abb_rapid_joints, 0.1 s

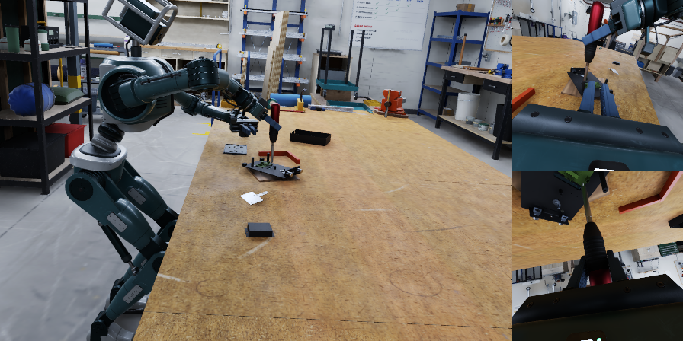R joints 111 32 -110 115 -133 64 -90, 548 -65 171, 79 14 -60, -17 98 0, 34. L joints 39 55 -56 111 -34 25 -86, 461 71 112, 31 -95 -5, -95 -31 -1, 12. Torso joints 261. Base. Camera 434 -1713 511, 3 95 -30, 100 -1 6
T_ROB_R: MoveAbsJ [111.1,31.6,-109.7,115.2,-132.8,64.1,-90.3], vmax, fine, tool0;
T_ROB_R: g_MoveTo 33.6;
T_ROB_L: MoveAbsJ [38.7,55.5,-55.6,110.6,-33.8,25.1,-85.8], vmax, fine, tool0;
T_ROB_L: g_MoveTo 12.1;
Set_torso [261.1];
Set_base [0.0,0.0,0.0];

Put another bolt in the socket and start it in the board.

T_ROB_R: MoveAbsJ [110.8,31.8,-109.8,115.5,-133.4,64.2,-90.0], vmax, fine, tool0;
T_ROB_R: g_MoveTo 0.1;
